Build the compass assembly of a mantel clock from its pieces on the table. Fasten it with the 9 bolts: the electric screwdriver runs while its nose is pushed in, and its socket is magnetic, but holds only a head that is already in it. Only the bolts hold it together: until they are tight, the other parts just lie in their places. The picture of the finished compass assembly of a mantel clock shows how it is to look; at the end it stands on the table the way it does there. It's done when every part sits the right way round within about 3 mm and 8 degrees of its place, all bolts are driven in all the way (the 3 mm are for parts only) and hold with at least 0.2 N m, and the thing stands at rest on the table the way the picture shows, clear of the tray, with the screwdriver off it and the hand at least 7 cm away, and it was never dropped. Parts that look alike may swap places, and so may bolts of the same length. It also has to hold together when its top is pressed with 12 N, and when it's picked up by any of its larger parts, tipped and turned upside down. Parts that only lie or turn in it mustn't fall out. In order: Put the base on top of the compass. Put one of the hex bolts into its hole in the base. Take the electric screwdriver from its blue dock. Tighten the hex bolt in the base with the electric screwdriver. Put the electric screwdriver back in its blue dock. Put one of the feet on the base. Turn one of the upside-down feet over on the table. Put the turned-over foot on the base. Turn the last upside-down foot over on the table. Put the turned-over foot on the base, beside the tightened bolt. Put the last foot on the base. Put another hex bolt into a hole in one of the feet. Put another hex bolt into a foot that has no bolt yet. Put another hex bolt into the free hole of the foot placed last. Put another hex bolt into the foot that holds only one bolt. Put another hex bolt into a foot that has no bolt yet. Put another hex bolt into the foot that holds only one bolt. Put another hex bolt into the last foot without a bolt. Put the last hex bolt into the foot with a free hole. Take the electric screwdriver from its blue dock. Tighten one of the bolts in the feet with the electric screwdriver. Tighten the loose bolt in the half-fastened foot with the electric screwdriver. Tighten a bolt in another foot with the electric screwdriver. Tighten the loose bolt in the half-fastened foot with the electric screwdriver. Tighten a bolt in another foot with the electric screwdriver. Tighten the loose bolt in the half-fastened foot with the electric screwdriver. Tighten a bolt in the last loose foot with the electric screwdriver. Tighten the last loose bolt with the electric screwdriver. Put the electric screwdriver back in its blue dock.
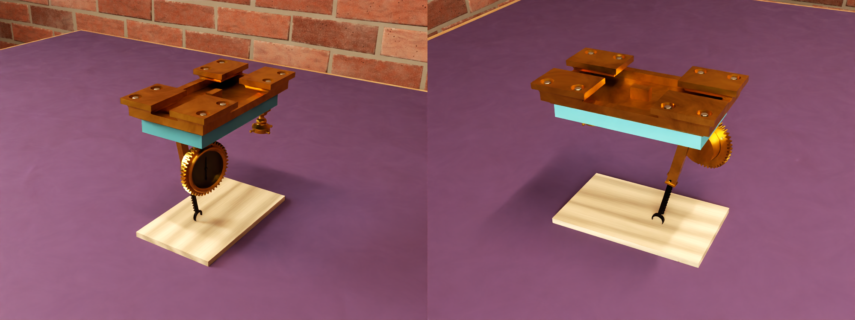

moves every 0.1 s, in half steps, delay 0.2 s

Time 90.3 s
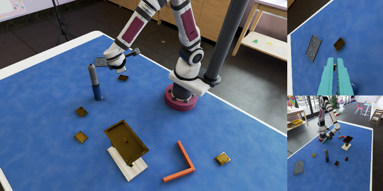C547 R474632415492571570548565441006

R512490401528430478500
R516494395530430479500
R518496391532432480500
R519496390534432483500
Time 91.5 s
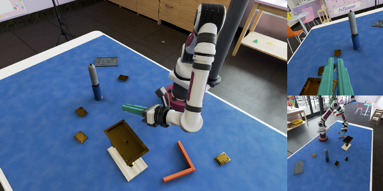C547 R484628350416532543553532578006

R514510386532450506500
R516514392531454507500
R519516401526458507500
R518514419520466505500
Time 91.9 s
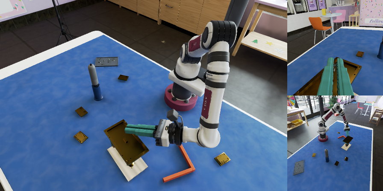C547 R487630328404522519522513597006

R512512444514476504500
R505508465508484503500
R501504484
R500502496
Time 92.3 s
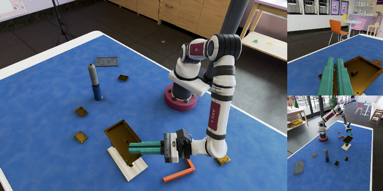C547 R490632316402517504504502600006

hold
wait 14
R500502500
R498508499
R497518498
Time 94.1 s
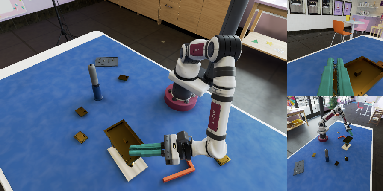C547 R490633315401517502503502600006

R497526498
R498526499
R500520500
R500514500
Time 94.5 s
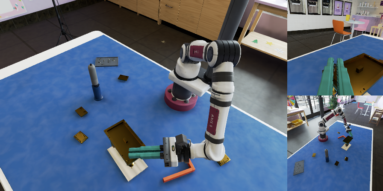C547 R489637315401517503503502600006

R500510500
R500506500
R501504498
hold
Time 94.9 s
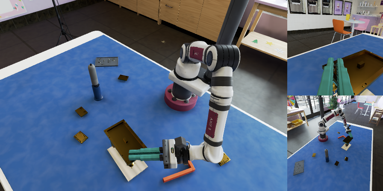C547 R489639315401517503503502600006

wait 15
R500498500
R500496500
hold
R498498499
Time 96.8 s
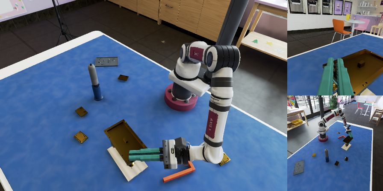C547 R489639315401517502503502600006

R498500499
R500502500
R500504500
R500506500
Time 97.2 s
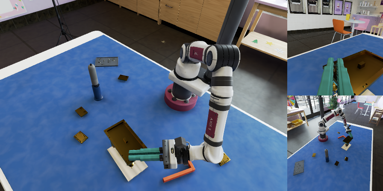C547 R489639315401517503503502600006

hold
R500504500
hold
hold
